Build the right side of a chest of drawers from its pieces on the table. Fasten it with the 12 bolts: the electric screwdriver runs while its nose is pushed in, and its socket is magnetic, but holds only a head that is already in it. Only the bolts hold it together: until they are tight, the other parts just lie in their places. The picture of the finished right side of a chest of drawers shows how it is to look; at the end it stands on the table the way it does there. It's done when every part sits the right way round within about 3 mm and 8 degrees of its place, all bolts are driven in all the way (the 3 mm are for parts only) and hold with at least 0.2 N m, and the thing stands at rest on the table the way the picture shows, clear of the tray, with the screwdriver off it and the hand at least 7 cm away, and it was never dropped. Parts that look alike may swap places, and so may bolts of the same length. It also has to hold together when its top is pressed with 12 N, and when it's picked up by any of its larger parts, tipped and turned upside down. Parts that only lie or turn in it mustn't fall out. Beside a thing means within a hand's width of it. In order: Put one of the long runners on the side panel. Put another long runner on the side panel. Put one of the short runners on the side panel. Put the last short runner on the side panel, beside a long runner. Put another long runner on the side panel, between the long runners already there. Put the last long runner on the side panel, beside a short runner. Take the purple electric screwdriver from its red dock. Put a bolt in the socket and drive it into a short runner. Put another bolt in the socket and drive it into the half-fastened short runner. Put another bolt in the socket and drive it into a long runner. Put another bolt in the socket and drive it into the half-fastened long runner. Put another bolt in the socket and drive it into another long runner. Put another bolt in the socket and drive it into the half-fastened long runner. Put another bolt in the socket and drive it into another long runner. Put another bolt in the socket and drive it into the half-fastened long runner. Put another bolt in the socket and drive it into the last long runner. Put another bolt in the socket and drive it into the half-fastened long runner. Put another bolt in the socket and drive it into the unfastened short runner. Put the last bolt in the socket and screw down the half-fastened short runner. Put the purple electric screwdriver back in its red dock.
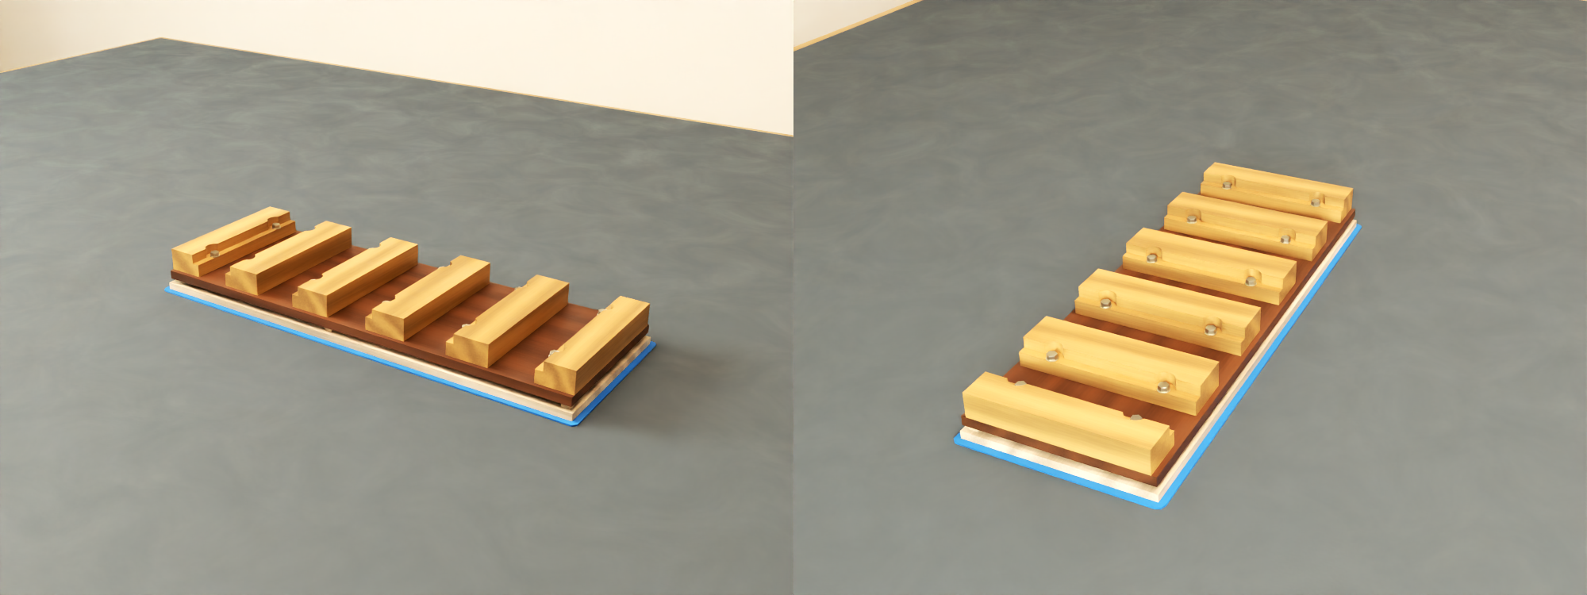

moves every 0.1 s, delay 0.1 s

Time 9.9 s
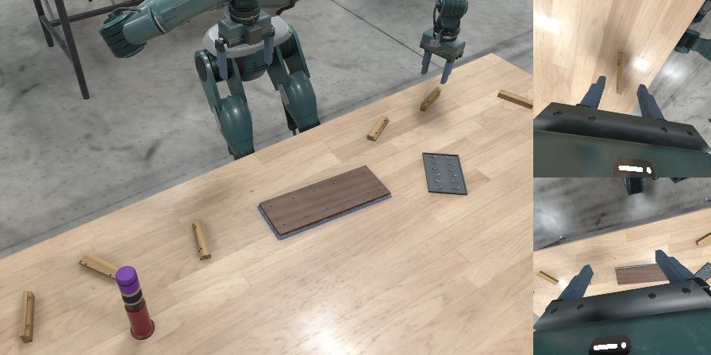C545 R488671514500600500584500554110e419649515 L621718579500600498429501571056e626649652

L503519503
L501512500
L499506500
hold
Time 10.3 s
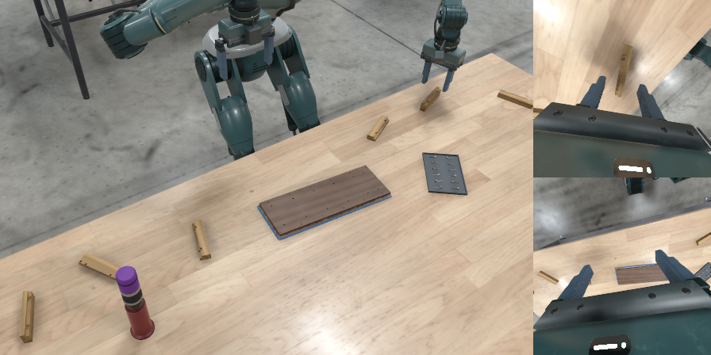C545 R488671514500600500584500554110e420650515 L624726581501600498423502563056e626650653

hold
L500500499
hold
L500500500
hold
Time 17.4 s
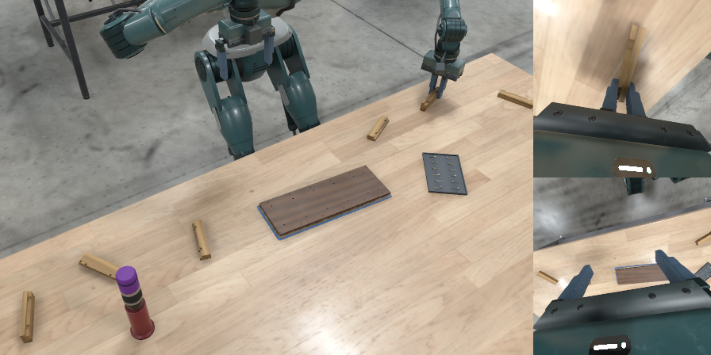C545 R488671514501600500584499555110e419650515 L628737586501600498421502561015e626654655

R532510504501493483460 L499483500
R543513505500490477460e496510503 L496479497499503501500
R552513507499488472460 L491475490496509501500
R558512508498488469464 L484474483492516501500
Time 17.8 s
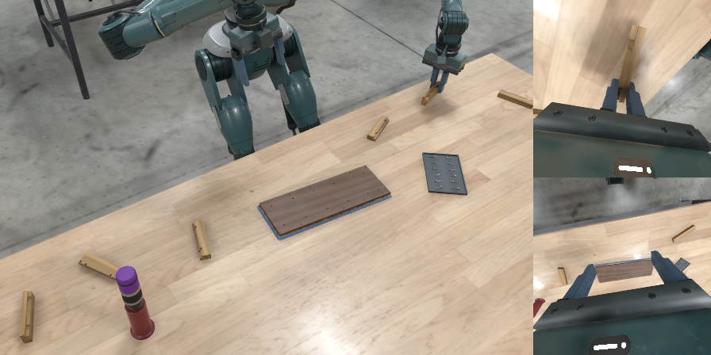C545 R500675516522597502576481562092e418651516 L627731585501600498422502562015e626651656

R559512509497488467500 L474477475488524500500
R558512509495488466500 L468478468485530499500
R557513507494489466500 L464479463483534498500
R554512506493491469500e507528502 L463479461481535496500
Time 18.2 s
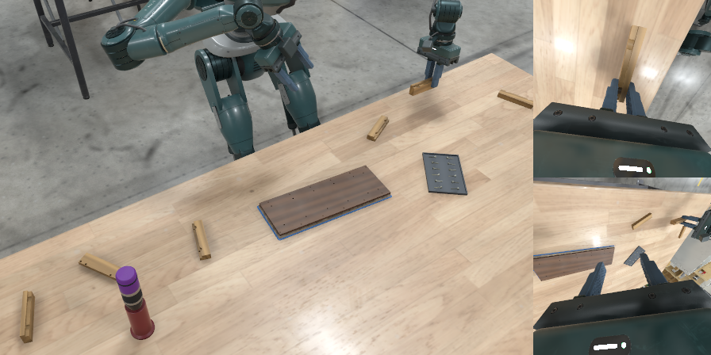C545 R524680520562578506549455575056e418660517 L618721576498598482446514583015e626649657

R549511506493493473500 L463480460481535493500
R542509506494495478500 L463479460480534491500e501499485
R533509504496497485500 L463477460479533489500
R523509502498499491500 L464476461479532487500
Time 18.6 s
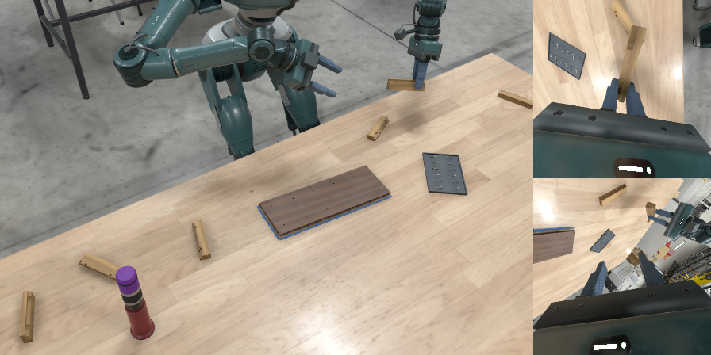C545 R544685522586550508522449583056e423672518 L603712559492591459494541591015e626649652

R515506501 L464476461479531484500
R508504500 L464476460478530482500
R504502500 L462476460478529481500
L462476462478527480500
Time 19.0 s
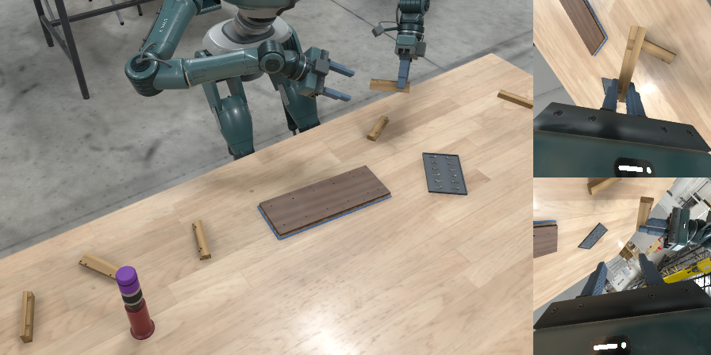C545 R552688523590543508517449584056e428677518 L588702542488577437543561566015e626649643

L462477464477524478500e495501469
Re499498500 L464478467478521478500
L470481470482517481500e493503472
Re498495501 L478483476486512485500
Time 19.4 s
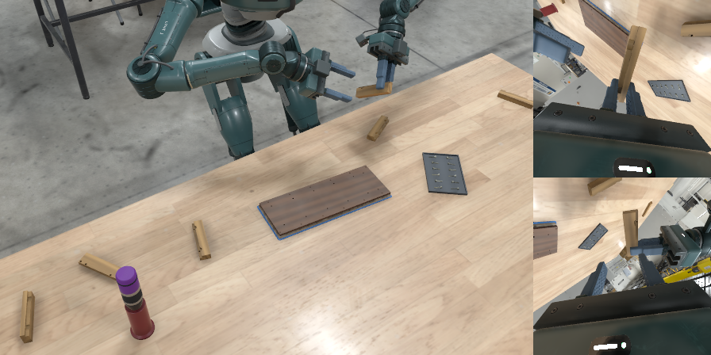C545 R552688523590543509517449584056e428678517 L572693526484559421579556525015e624650630

L487492486491508490500
L494493493494504494500
L498500498
hold
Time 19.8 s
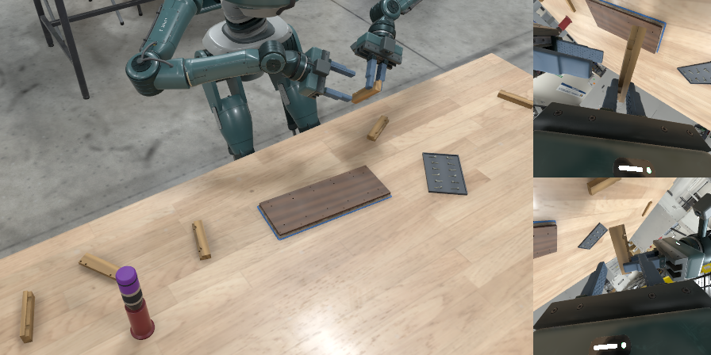C545 R552688523590543508517449584056e428677518 L565688519482549415590544506015e622650623

hold
hold
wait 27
R501501500500500500489
R506503501499500500500
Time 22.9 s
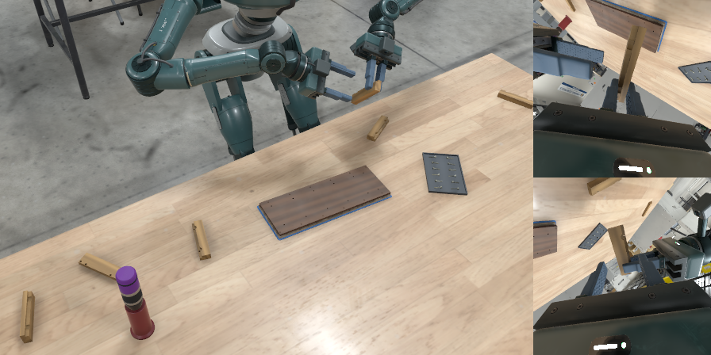C545 R552688523590543508517449584056e428677518 L565688519482549415590544506015e622651623

R512506502
R517508502499500500500
R518509502499501501500
R516508502
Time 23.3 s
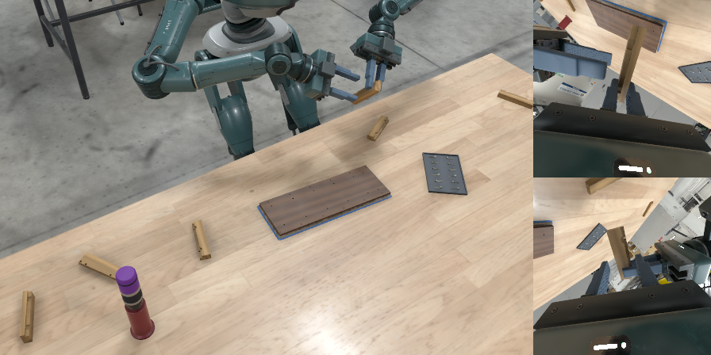C545 R556690523590543508517450585045e433679517 L565688519482549415590544506015e622651623

R513506501
R508504500
R504501500
R502500500
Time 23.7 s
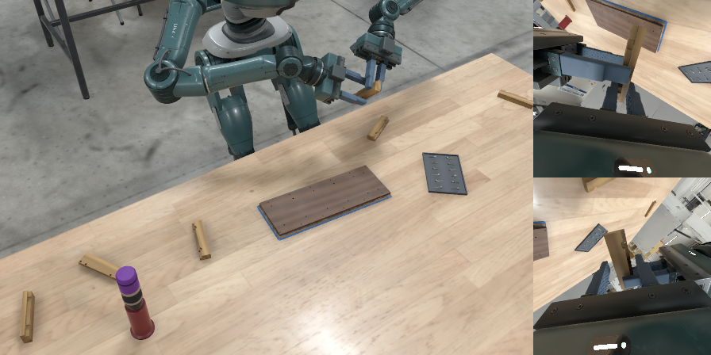C545 R562693524589544507518450585045e438682517 L565688519482549415590544506015e622651623

hold
R500500500
R500500500500500500460
R500500500500500500460
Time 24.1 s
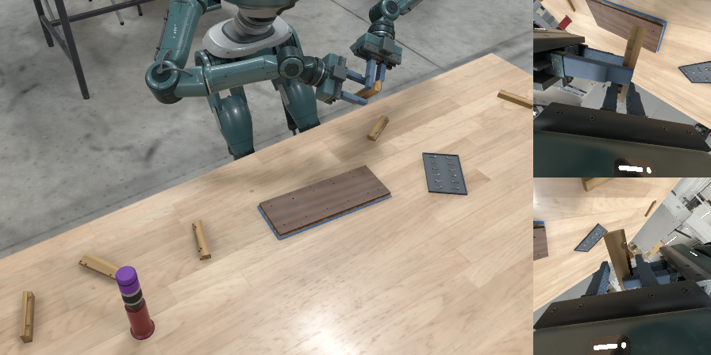C545 R562693524589544507518450585045e439682517 L565688519482549415590544506015e622651623

R500500500500500500460
R500500500500500500467
hold
hold
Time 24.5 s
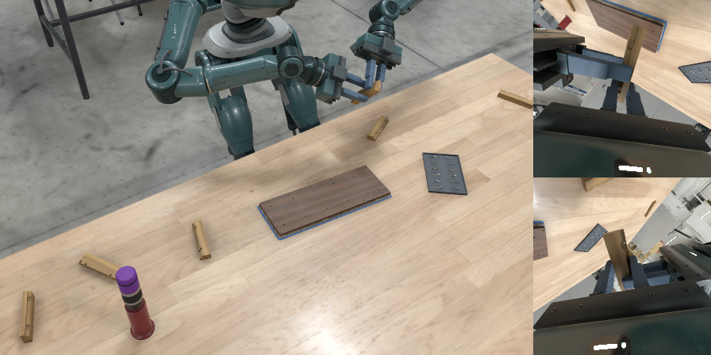C545 R562693524589544507518450585027e439682517 L565688519482549415590544506015e622651623

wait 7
L500500500500500500522
hold
hold
hold
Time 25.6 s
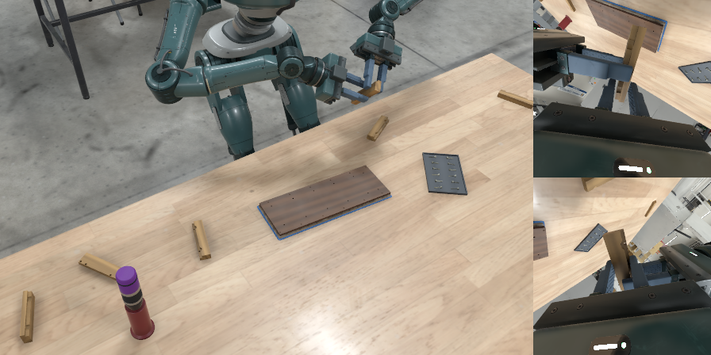C545 R562693524589544507518450585027e439682517 L565688519482549415590544506028e622651623

L500500501
L501498503
R499500501 L502496506
R498502502 L503493512
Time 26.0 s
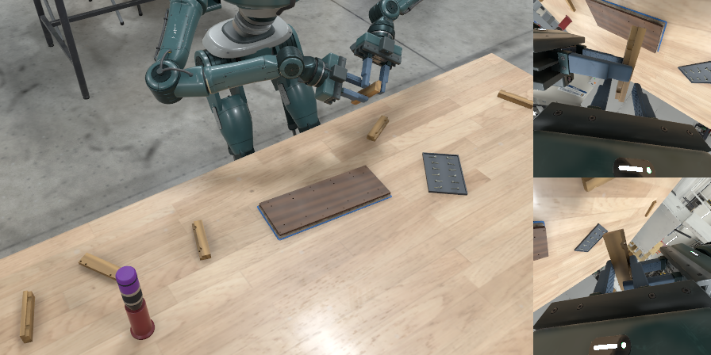C545 R562693524589544507518450585027e439682517 L565687520482549415590544506037e622651623

R496506503 L503491517500500500519
R492510501501500503500 L503490517
R486514496503501507500 L503490515
R477517487505503512500 L502493510
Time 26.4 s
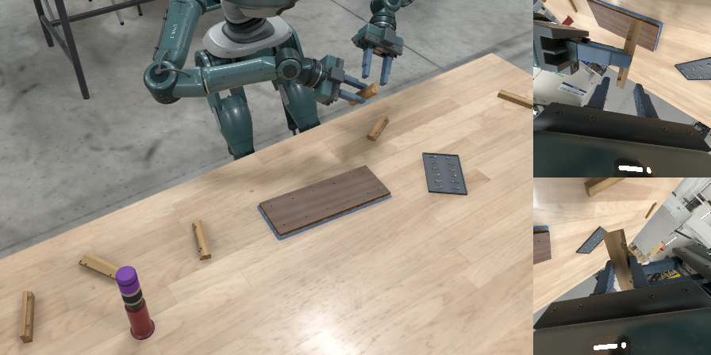C545 R560695525589545507519450585027e437682518 L566684526482549415590544506048e624649629

R470519479506505517500 L501496506
R464518469507507522500
R461517463508509526500
R459516460508511527500
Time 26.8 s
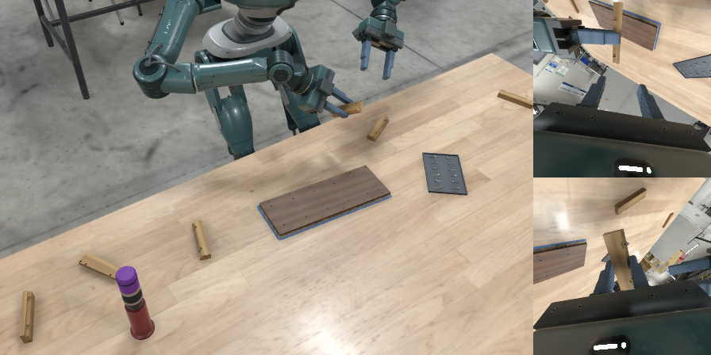C545 R549703516577564506536450579027e432677516 L567682529482549415590544506056e625647632

R459516460507511527500
R458516460506512527500
R458516460504513527500
R458516460503513527500
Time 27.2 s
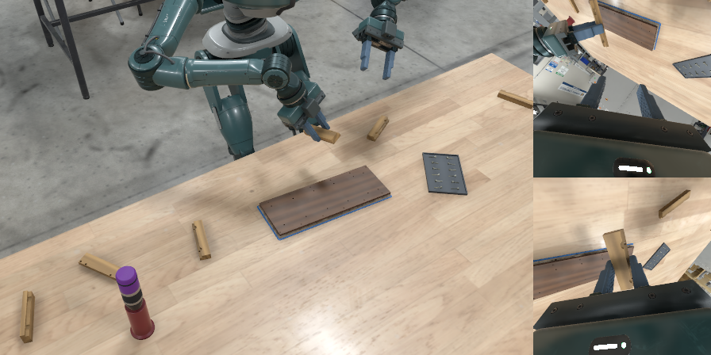C545 R532709499548588504565461566027e432669514 L567682529482549415590544506056e625647632

R459514461502513526500
R462512466501512524500
R468510471499511520500
R478508479499508514500
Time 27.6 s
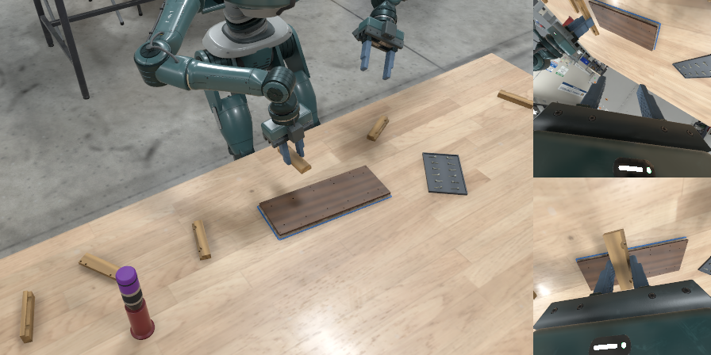C545 R515715484514599502585487551027e437665511 L567682528482549415590544506056e625647632

R487505486499505509500
R494503493
hold
hold
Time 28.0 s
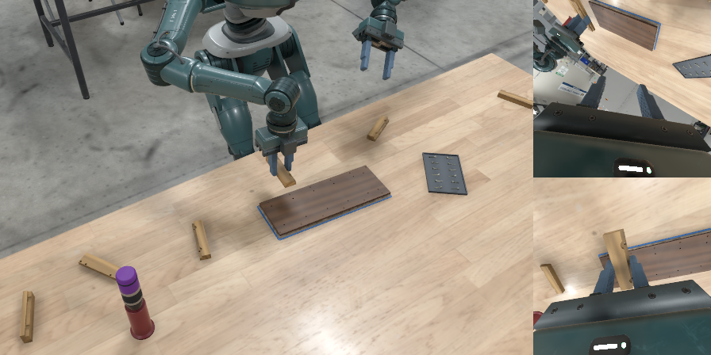C545 R508718477500600501590500543027e440664510 L567682529482549415590544506056e625647632

hold
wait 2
B505504500
R500500500500500501500 B514511500
B524520500
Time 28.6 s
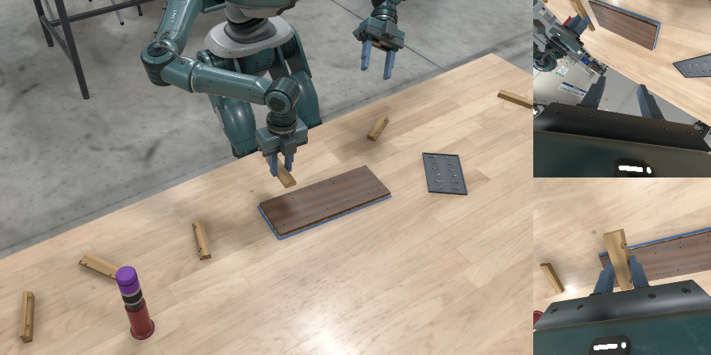C545 R509718477500600500590500543027e441664510 L568682528482549415590544506056e625647632

B531526500
B533528500
B529524500
B521517500
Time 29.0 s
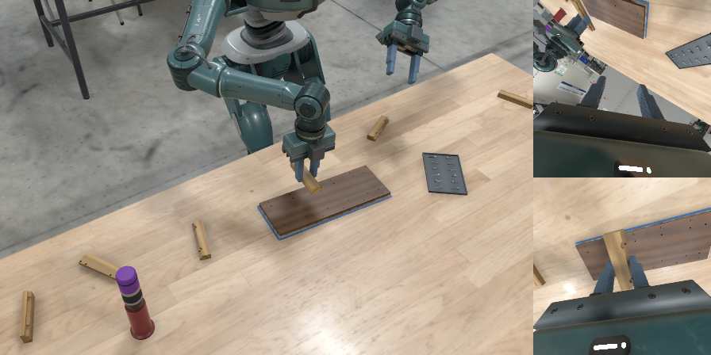C545 R525718472499600500590501543027e455664506 L584682523482549415590544506056e640647628

B510508500
hold
L499499501
hold
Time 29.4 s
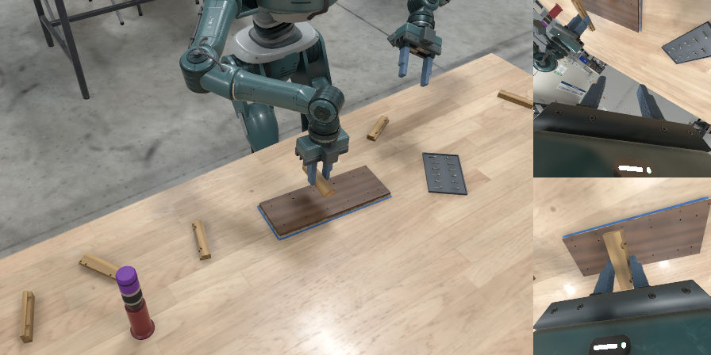C545 R530718470499600500590501543027e463664503 L589682522482549415590544506056e647647625

hold
hold
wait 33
R500502500 L502501501501499502500
R500507500 L506502504503497505500
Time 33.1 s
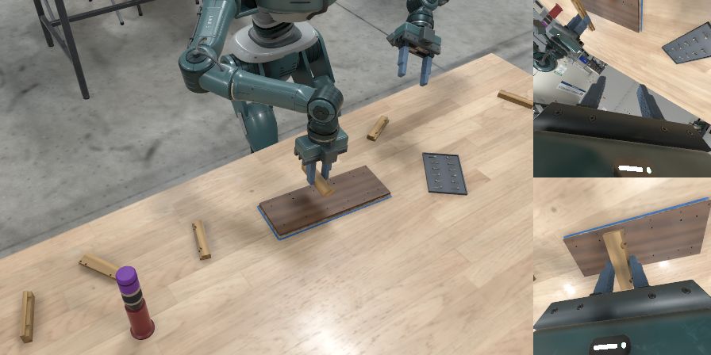C545 R530718470499600500590501543027e462664504 L589682522482549415590544506056e646647626

R500513500 L513504508506493510500
R500519499 L522507512510488517500
R500522499 L530512516513483523500
R501524500 L536514519516478527500
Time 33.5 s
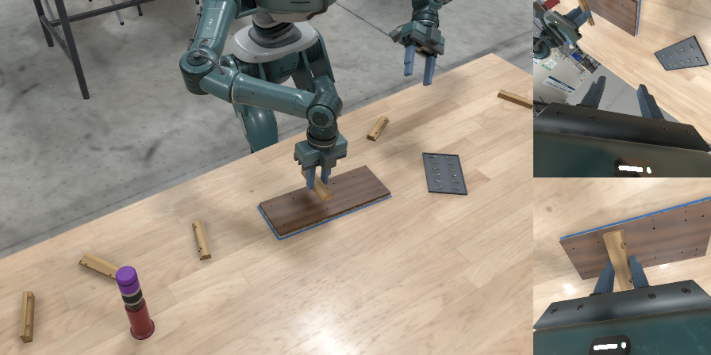C545 R530723470499600500590501543027e463666504 L594684525483554417581555519056e647647631

R501521500 L540516521517475529500
R500516500 L541516523518473529500
R499509499 L540516524518472528500e500497524
R499504500 L539516523517471526500
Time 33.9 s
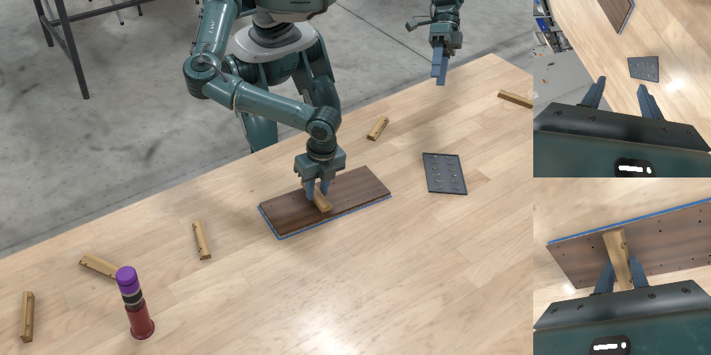C545 R530731470499600500590501543027e464669505 L610691534486566426541572556056e648648642

R500501500 L539517523517469525500
L539517524517468524500
L540515524517467522500
L540515524517466520500
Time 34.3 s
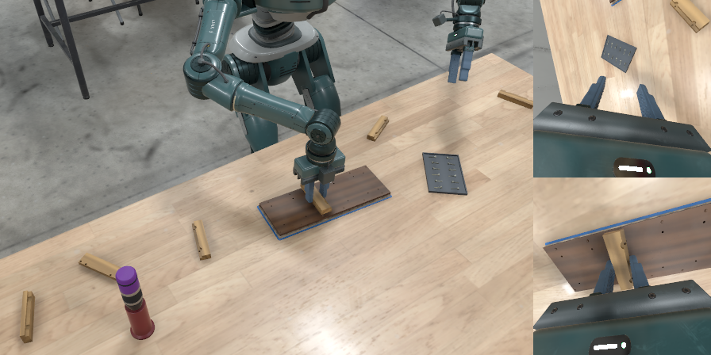C545 R530733470499600500590501543027e464669505 L626698544488578438484560578056e648648651

L540515524516465519500
L540514524516464518500
L540514524515463516500
L539514524515462514500e500497500
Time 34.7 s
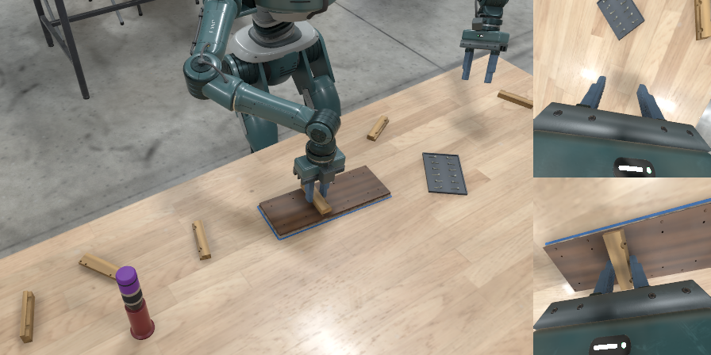C545 R530732470499600500590501543027e464669505 L643704555492588453432530567056e647648654

L539514524515461512500
L539513523515461511500
L540514524514460509500
L541513523514459508500
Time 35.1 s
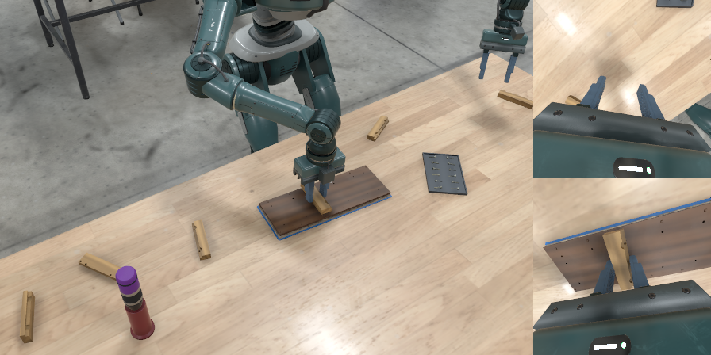C545 R530732470499600500590501543027e464669505 L659709565495595469403503523056e647647654

L541513523513459506500
L541514523513459504500e502499485
Re498504500 L539515523513461502500
L534515519511466500500e501501483
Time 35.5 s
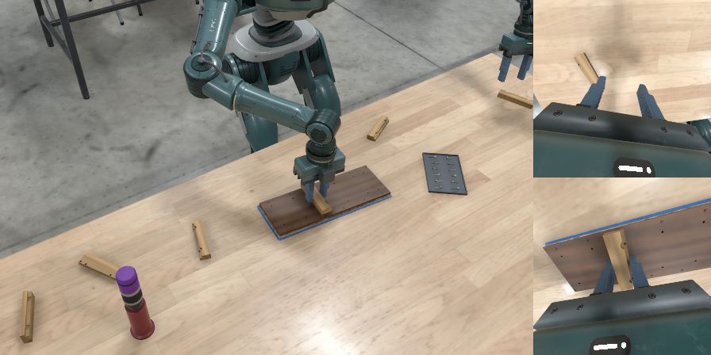C545 R530732470499600500590501543027e464669505 L675715574498599486407493464056e648648649

L526517515508473499500
L519517510505481499500
L511519507503489499500
L505514502501495499500
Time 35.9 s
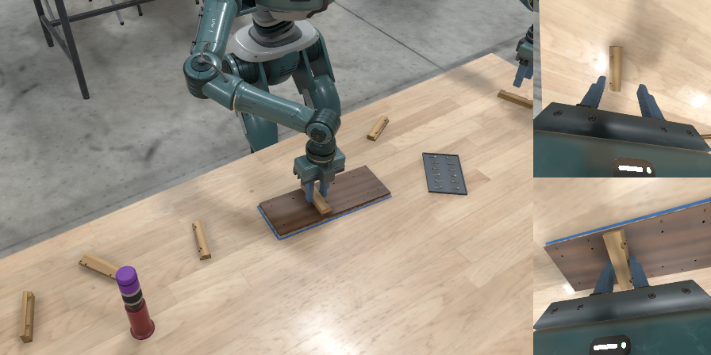C545 R530732470499600500590501543027e464669505 L687722580501600499429499429056e648649643

L501509501
L500505500
L499503500
hold
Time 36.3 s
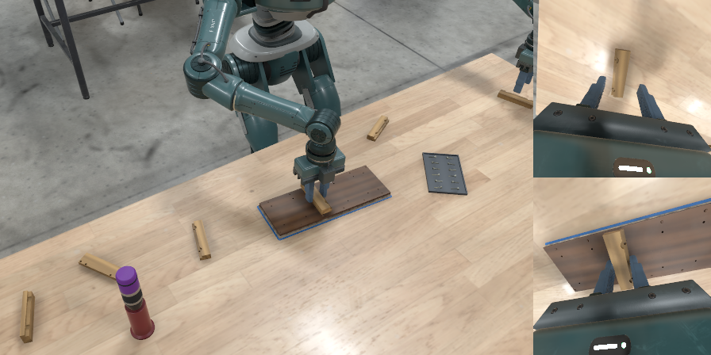C545 R530732470499600500590501543027e464669505 L688726581501600500433501426056e648651641

hold
hold
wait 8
R502503499500499499500
R503505499
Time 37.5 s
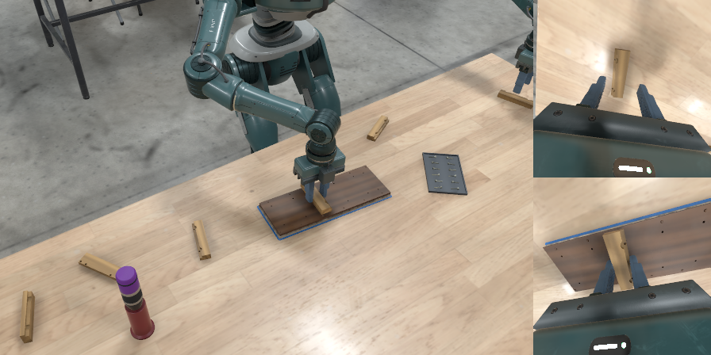C545 R530732470499600500590501543027e464669505 L688727581501600499432501426056e648651642

R502505500500499499500
R500503500
R499502500
R500502500
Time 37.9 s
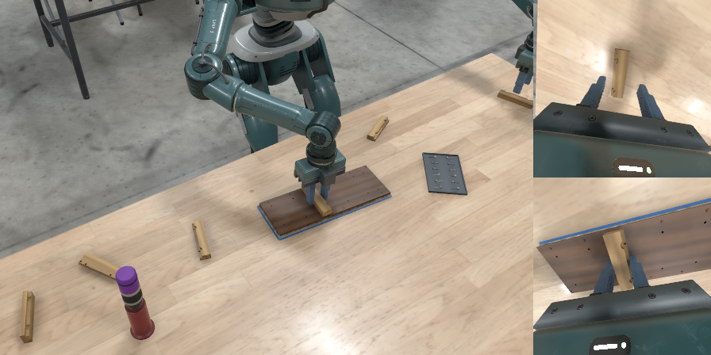C545 R531734470500600500589500545027e464670505 L688727581501600499432501426056e648651642

R500503501
hold
hold
R500502500
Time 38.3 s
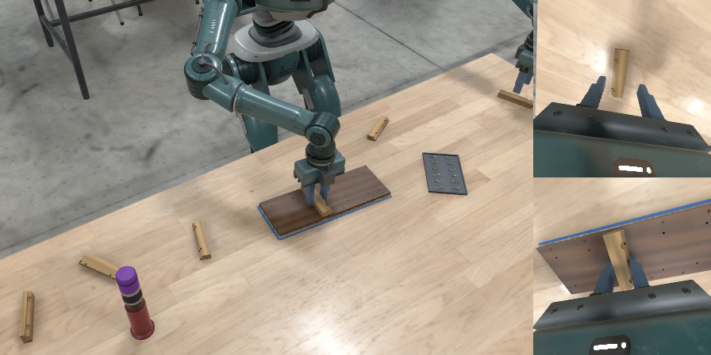C545 R531735470500600500590500544027e464670505 L688727581501600499432501426056e648651642

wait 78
L501503501501499501490
L501509502501496501500
L501515503500494500500
L501520504500494500500
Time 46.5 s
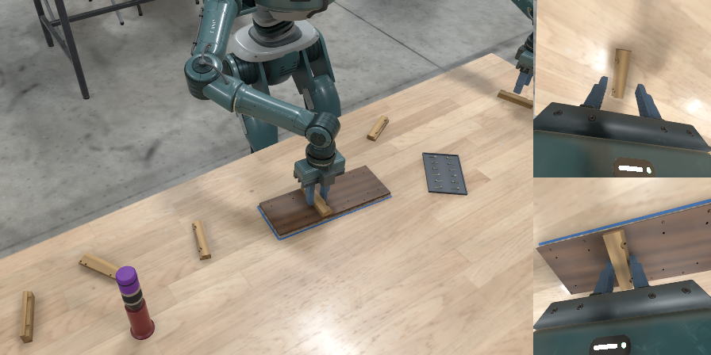C545 R531735470500600500590500545027e464670505 L688728581501600500434501425046e648652641

L501521503500495500500
L501519500
L500514500
L500508500
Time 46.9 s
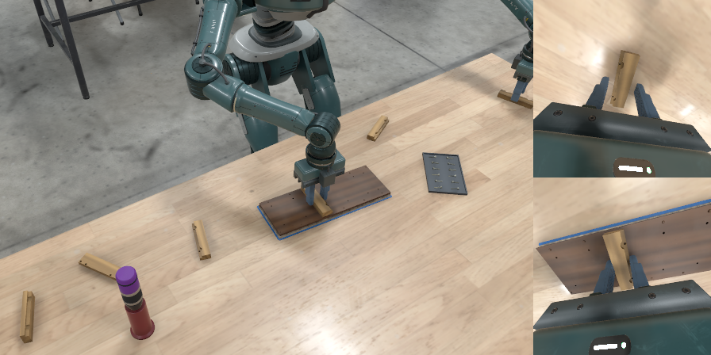C545 R531735470500600500590500545027e464670505 L689736582501600500440500420046e647655639

L500504500
L500501500
hold
L501500500500500500460
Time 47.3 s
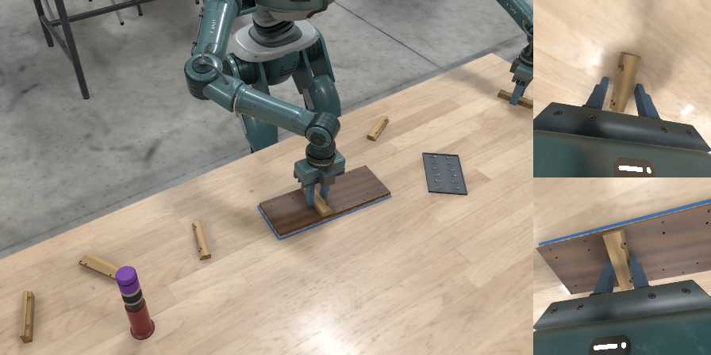C545 R531735470500600500590500545027e464670505 L689739582501600500439500420046e647656639

L501500500500500500460
L500500500500500500460
L500500500500500500467
L500500500
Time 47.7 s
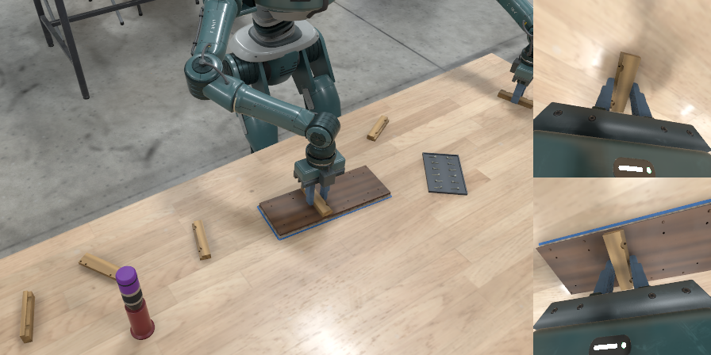C545 R531735470500600500590500545027e464670505 L689739583501600500439500420028e647656639

hold
hold
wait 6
R500502500499500500514
R500502500499500500512
